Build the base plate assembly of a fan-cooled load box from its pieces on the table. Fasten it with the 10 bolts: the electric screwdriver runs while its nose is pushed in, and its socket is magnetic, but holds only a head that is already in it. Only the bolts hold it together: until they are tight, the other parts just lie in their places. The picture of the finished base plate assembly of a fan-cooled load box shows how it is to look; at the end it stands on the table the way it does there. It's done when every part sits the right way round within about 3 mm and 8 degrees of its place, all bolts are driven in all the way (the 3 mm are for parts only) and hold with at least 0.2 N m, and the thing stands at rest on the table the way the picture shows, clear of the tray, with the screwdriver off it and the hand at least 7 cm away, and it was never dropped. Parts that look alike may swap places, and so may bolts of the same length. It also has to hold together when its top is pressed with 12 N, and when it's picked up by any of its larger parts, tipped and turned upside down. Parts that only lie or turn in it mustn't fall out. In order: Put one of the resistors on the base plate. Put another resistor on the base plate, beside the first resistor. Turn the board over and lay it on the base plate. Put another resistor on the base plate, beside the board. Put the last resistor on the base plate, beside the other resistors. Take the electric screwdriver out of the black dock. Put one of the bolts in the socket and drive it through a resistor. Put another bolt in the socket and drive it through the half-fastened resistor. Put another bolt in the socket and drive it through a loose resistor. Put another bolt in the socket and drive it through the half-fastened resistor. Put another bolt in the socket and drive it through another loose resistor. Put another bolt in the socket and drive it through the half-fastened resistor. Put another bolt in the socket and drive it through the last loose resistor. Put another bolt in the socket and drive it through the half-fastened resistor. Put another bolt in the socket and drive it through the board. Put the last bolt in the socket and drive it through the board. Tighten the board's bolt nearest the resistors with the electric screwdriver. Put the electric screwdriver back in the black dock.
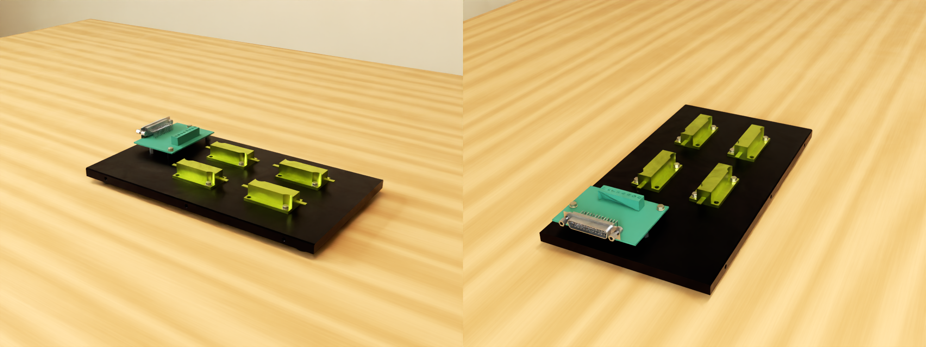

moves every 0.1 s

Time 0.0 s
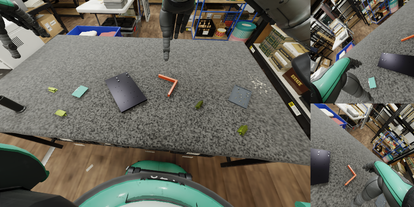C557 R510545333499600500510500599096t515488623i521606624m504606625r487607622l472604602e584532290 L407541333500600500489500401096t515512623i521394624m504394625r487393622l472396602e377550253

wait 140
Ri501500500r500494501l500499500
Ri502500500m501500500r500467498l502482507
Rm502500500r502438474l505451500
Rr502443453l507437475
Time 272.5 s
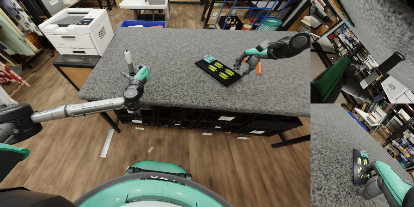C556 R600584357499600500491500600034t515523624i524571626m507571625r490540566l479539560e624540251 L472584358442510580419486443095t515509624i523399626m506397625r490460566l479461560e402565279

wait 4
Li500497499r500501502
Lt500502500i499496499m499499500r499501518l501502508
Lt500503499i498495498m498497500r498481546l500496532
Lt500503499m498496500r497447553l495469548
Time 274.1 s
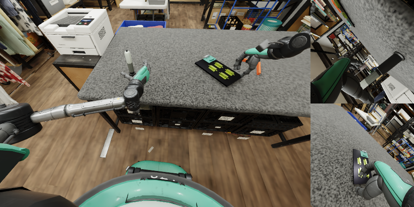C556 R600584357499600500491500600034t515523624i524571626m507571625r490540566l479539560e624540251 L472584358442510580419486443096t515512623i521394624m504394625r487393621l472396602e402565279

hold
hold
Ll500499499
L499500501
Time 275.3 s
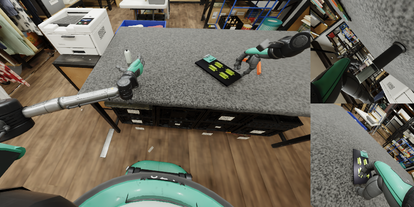C556 R600584357499600500491500600034t515523624i524571626m507571625r490540566l479539560e624540251 L462584371441511580419487443096t515512623i521394624m504394625r487393621l472396602e399560279

L484498524
L485499521
L488501516
L491501511
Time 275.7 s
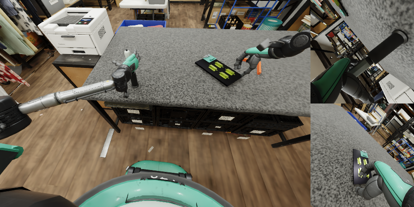C556 R600583357499600500491500600034t515523624i524571626m507571625r490540566l479539560e624540251 L456584379441511580419487443096t515512623i521394624m504394625r487393621l472396602e398558280

L494500507
L496499504
L499500502
hold
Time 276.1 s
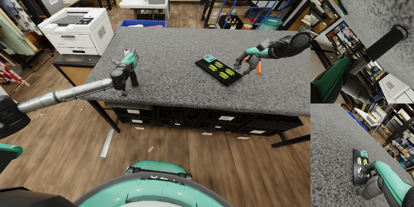C556 R600583357499600500491500600034t515523624i524571626m507571625r490540566l479539560e624540251 L455584381441511580419487443096t515512623i521394624m504394625r487393621l472396602e398558279

L500500500
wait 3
Lt501498501i500507502m500501500
Lt507483504i500535501m500521499r500510502l500501501
Lt514456501i499562479m501555481r501544495l501521508
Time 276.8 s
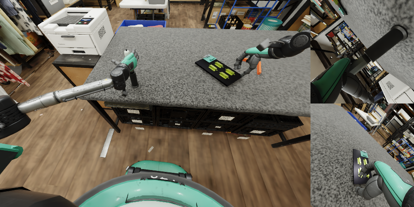C556 R600583357499600500491500600034t515523624i524571626m507571625r490540566l479539560e624540251 L455584382441511580419487443092t516509624i521405626m504398625r487395622l472396602e398558279

Lt516436487i499558449m501563454r502566469l505556498
Lt511441479i498530442m501543443r503558444l507567468
Lt506467480m500516461r502527444l505544448
Lt503485488i501497485r501505469l501513455
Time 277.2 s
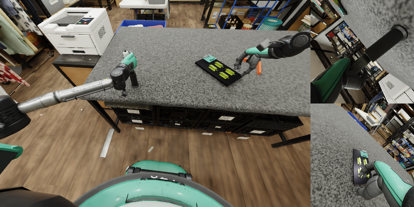C556 R600583357499600500491500600034t515523624i524571626m507571625r490540566l479539560e624540251 L454584382441511580419487443000t532442610i520461572m505461573r490464572l479465577e397558279

Lt501495495i501495491m500500495l499499481
Lt501495495i501495491m500500495r500499493l500498491
Lt498496496i500495491m500500494r500499492l500498490
L503498498t501498498i500495491m500499494r500498491l500497489
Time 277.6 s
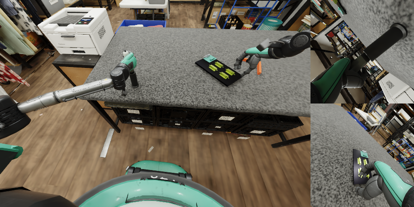C556 R600583357499600500491500600034t515523624i524571626m507571625r490540566l479539560e624540251 L454584382441510580419487442000t534438604i521461569m505462570r490465567l478466565e398558279

L503494497t500497498i500494490m500499493r500498491l501496488
L503488496m500499492r500497490l501496487
L503480497499500499500i501493490m500498492r500497489l500495486
L502472498i501493489m500498491r499496489l500494485
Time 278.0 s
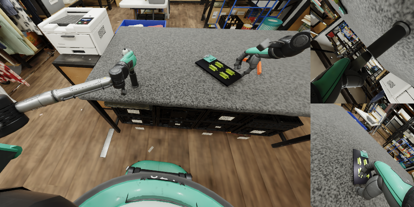C556 R600583357499600500491500600034t515523624i524571626m507571625r490540566l479539560e624540251 L455581381441510580419486443000t534436603i520461568m505462568r491466566l479466564e397557279

L502464500r499495489
L502459500m500497491r499494488l500493485
L502459499m500496491e496483505
L501460497r499494487l500493485
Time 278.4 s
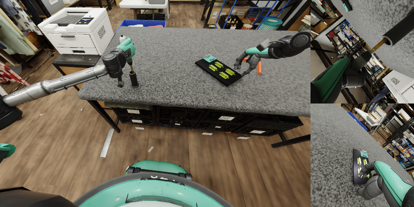C556 R600583357499600500491500600034t515523624i524571626m507571625r490540566l479539560e624540251 L455566381441510580419486443000t534436603i521461567m506463567r491466565l479467564e395551281

L501465497m500495491l500493484
L500471499m500494491r499494487
L500478500i500492490m500494490l500493484
L499486500l500493484
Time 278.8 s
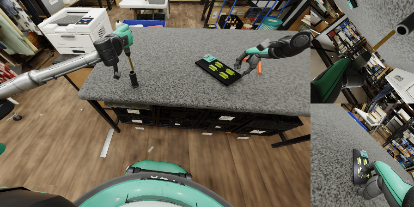C556 R600583357499600500491500600034t515523624i524571626m507571625r490540566l479539560e624540251 L455554381441510580419486443000t534436603i520461567m506463567r491466564l479467563e394547282

L499493499r499493487
Li500492490l500493483
hold
Lr499493486
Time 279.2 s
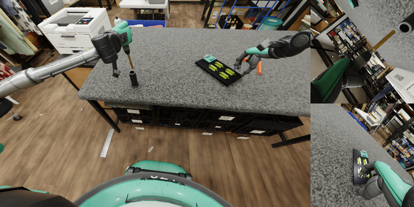C556 R600583357499600500491500600034t515523624i524571626m507571625r490540566l479539560e624540251 L455553381441511580419487443000t534436603i520461566m506463567r491467564l479468562e394547282

hold
Ll499493483
Lm499493491
Lr499493487
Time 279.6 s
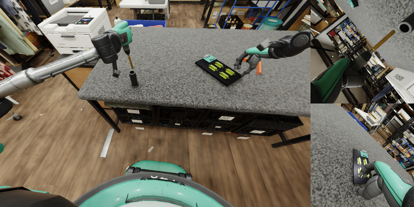C556 R600583357499600500491500600034t515523624i524571626m507571625r490540566l479539560e624540251 L455553381441511580419487443000t534436603i520462566m505463567r491467564l479469562e394547282

hold
Lm500493492l500492483
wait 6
Lm499493492
hold
B500499500
B502495500
B504488500
L502499500499500500500 B506481500
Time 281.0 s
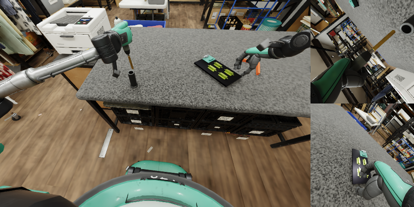C556 R601583358500600500491500600034t515523624i524571626m507571625r490540566l479539560e625540251 L456553381441511580419487443000t534436603i520462566m505463567r491467564l479469562e395547282

B507475500
Li501491491 B509469500
Ll500493483 B511463500
B513457500
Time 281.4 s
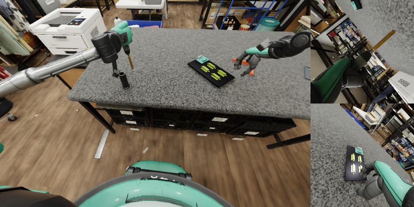C556 R603585353500600500493500600034t515523624i524571626m507571625r490540566l479539560e623541246 L458555379443511581418486444000t534436603i520462566m505463567r491467564l479469562e394548281

B514452500
Lm500493492 B516446500
B517442500
Ll499493483 B519437500
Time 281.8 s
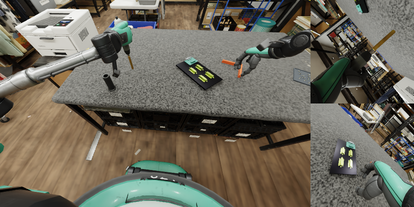C556 R605588354499600500493500600034t515523624i524571626m507571625r490540566l479539560e624544247 L460558381443511581418486444000t534436603i520462566m506463567r491467564l479469562e395551283

B519434500
B521431500
L501499500 B521429500
B522426501
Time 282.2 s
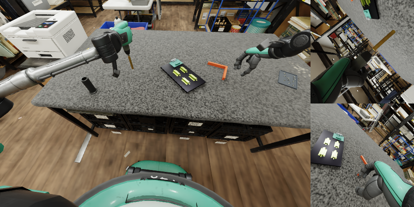C557 R607585351499600500493500600034t515523624i524571626m507571625r490540566l479539560e625542244 L462555378443511581418486444000t534436603i520462566m506463567r491467564l479469562e396549279

B522425501
B523424500
B523424499
B523424500
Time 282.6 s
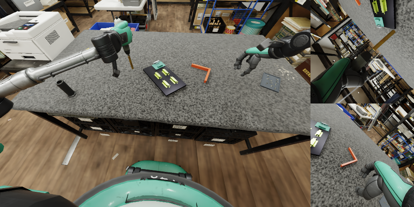C556 R604584356499600500493500600034t515523624i524571626m507571625r490540566l479539560e622541249 L459554383443511581418486444000t534436603i520462566m506463567r491467564l479469562e393548285

B522425500
Li500491492 B522426500
B521429500
B520432501
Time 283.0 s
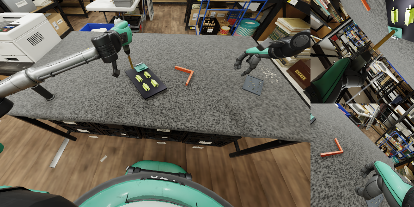C556 R604586354499600500494500600034t515523624i524571626m507571625r490540566l479539560e621542247 L459555382444511582418486445000t534436603i520461567m506463567r491467564l479469562e392549285

B519435500
Lm499493492 B519438500
B518442500
B516446501
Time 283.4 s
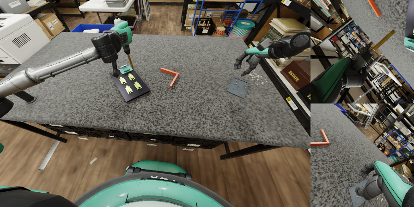C557 R602584356499600500493500600034t515523624i524571626m507571625r490540566l479539560e621540248 L457554382443511581418486444000t534436603i520461567m505463567r491467564l479469562e391547284

B514452500
B512457500
B511463500
B509469500
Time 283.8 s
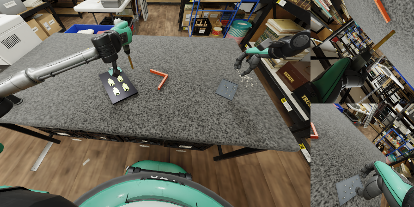C556 R601589361499600500492500600034t515523624i524571626m507571625r490540566l479539560e622545254 L456558386442511581419486443000t534436603i520461567m505463567r491467564l479469562e393552287

B507476500
Lm500493492 B505482500
B504488500
hold
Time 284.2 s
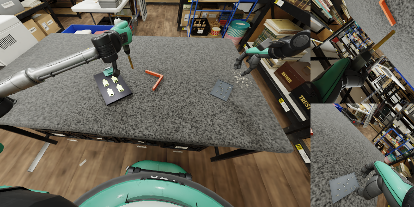C557 R602587351499600500493500600034t515523624i524571626m507571625r490540566l479539560e623543244 L457556377443511581418486444000t534436603i520461567m505463567r491467564l479469562e394550279

Li501492491
hold
hold
hold
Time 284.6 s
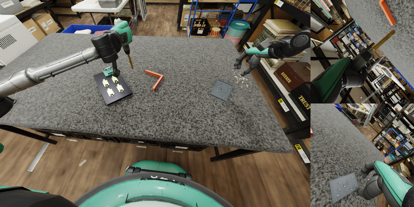C557 R602587351499600500493500600034t515523624i524571626m507571625r490540566l479539560e624543244 L457556377443511581418486444000t534436603i520461566m506463567r491467564l479469562e395550279

hold
hold
hold
hold
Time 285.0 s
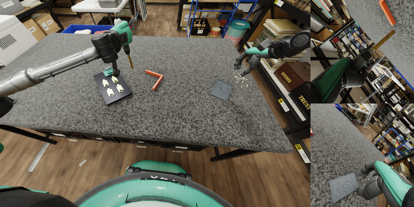C557 R601587351499600500493500600034t515523624i524571626m507571625r490540566l479539560e624543244 L456556377443511581418486444000t534436603i520461566m506463567r491467564l479469562e394550279

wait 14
Li500491491
hold
hold
hold
hold
Lm499493492
hold
hold
hold
Ll500492483
hold
hold
hold
hold
Ll499493483
Lm500493492
hold
hold
hold
hold
hold
hold
hold
Li501491491
hold
Rt500499500i499502500m499499500
Rt500492502i498510502m499490494
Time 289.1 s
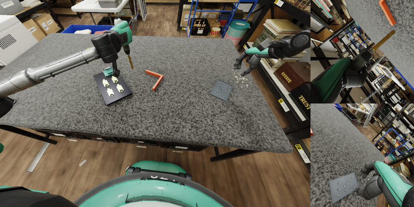C557 R602587351499600500493500600034t515522624i524571626m507571625r490540566l479539560e624543244 L456556377443511581418486444000t534436603i520461566m505463567r491467564l479469562e394550279

Rt500480501i496522501m498476477
Rt500471499i495529499m499475462
Rt500473497i494524496m499484461
Ri497514497m501495472
